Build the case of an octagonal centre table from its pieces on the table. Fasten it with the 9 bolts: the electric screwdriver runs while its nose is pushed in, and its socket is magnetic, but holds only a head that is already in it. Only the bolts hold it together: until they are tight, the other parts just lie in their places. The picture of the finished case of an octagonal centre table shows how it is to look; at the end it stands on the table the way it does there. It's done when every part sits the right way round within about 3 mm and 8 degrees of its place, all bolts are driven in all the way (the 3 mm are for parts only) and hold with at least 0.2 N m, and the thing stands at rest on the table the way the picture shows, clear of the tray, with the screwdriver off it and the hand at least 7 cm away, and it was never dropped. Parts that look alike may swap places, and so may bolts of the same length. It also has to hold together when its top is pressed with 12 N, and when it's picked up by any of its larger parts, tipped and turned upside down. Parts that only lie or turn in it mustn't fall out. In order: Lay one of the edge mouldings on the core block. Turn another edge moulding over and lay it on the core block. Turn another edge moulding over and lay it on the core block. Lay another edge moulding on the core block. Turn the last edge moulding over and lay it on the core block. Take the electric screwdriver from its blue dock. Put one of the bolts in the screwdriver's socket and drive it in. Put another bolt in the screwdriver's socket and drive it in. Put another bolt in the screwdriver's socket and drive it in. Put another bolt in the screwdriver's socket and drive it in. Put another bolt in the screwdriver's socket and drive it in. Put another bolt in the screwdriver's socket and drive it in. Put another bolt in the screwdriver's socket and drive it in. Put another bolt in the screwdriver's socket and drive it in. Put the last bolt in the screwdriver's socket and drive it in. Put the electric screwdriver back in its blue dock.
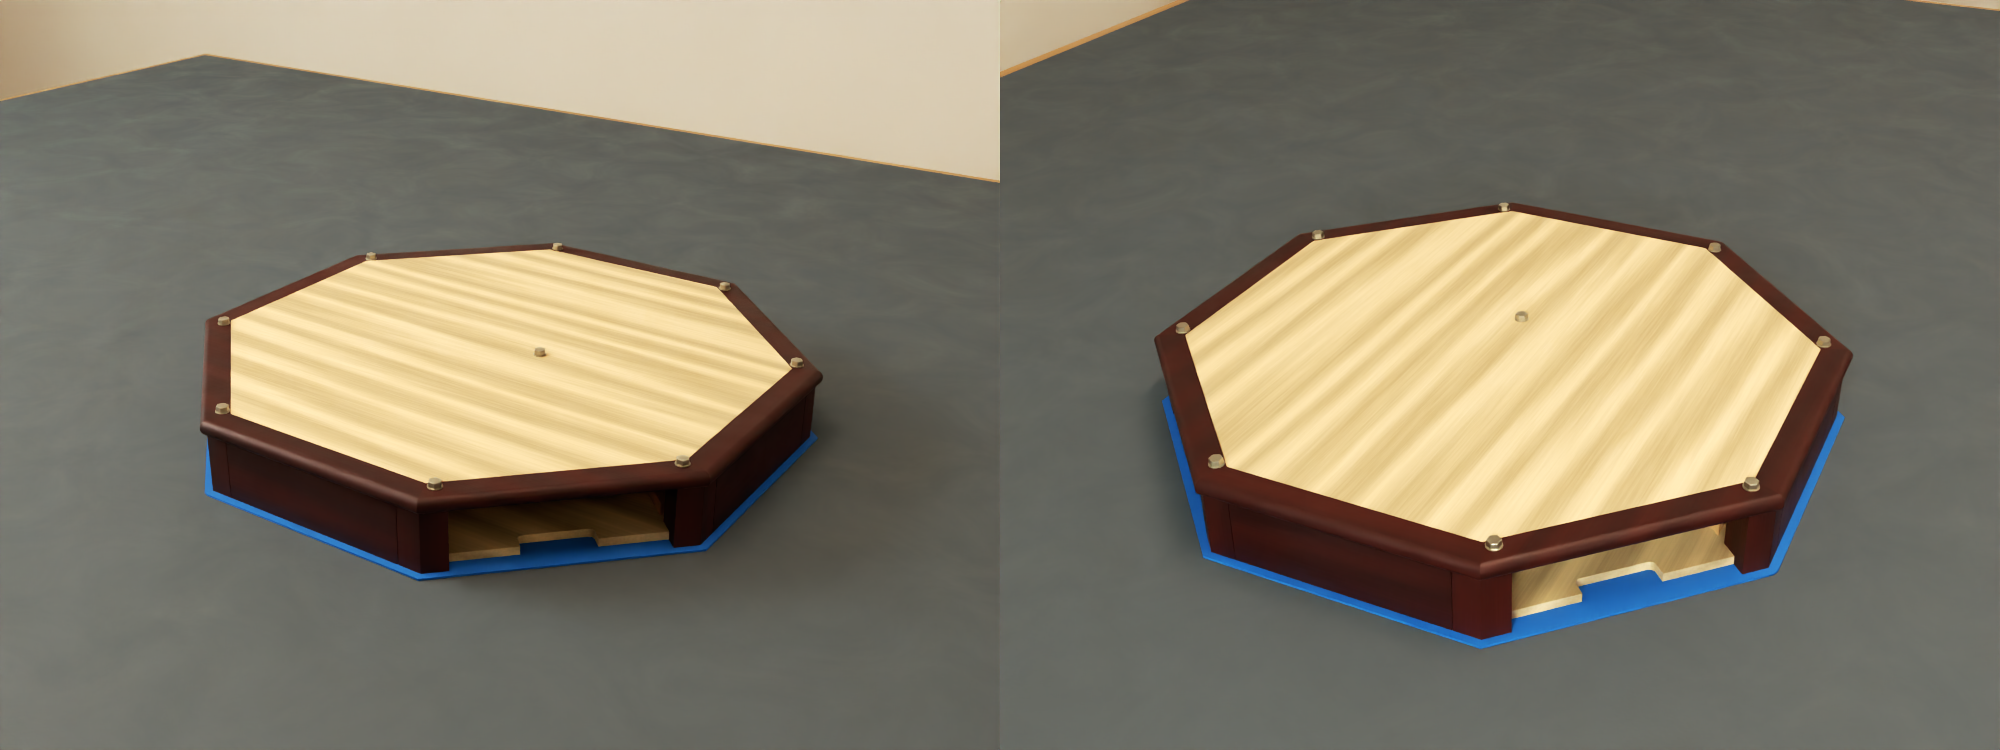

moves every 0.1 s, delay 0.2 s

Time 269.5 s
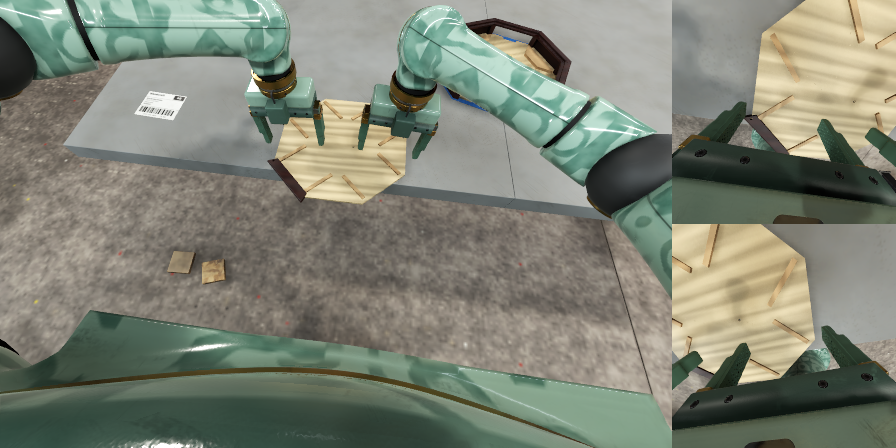C565 R525614344491600502599509487100e581562292 L478614351508600499599492487100e415540312

B500499502
B500494508
B499487517
B499479528
B499471539
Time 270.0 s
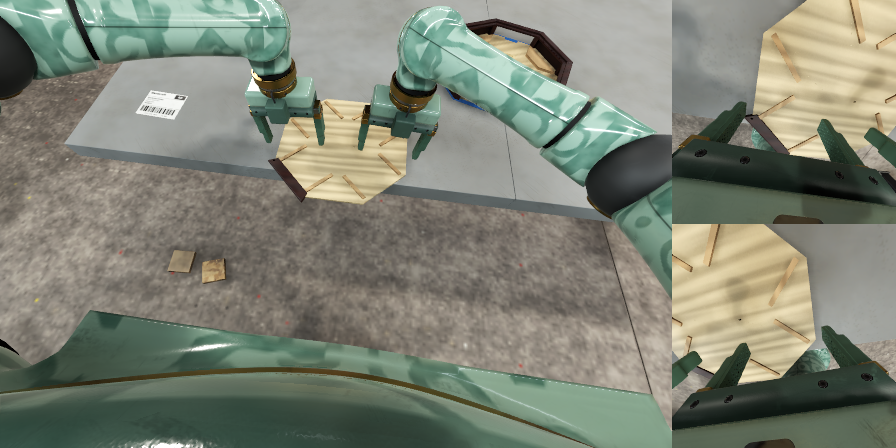C565 R525614344491600501599509487100e582562293 L478614351509600499599491487100e415540311

B499464549
B499458557
B499453564
B499448570
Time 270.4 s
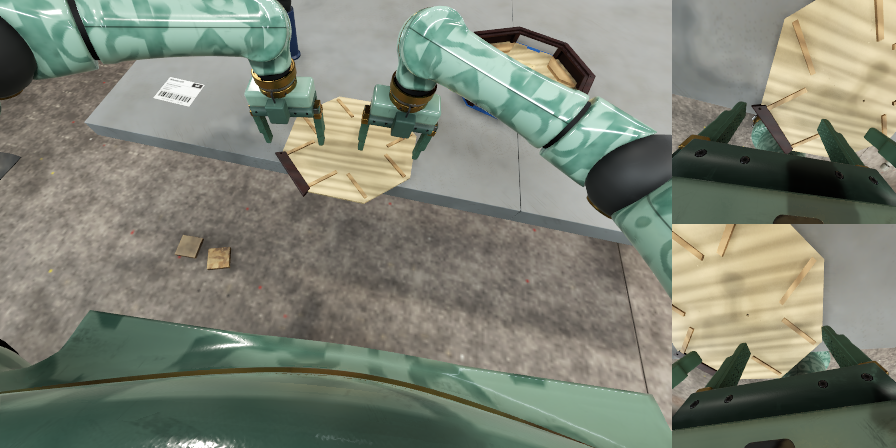C565 R525614344491600501599509487100e582562294 L478614351509600499599491487100e415540310

B500444575
B500442578
B500441580
B500440581
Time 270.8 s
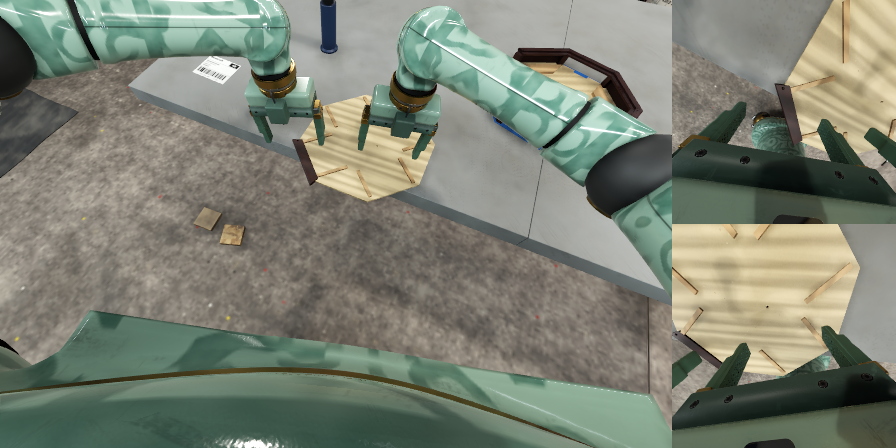C565 R525614344491600502599509487100e582562294 L478613351509600499599491487100e415540310

B500441580
B500443577
B500447572
B500451567
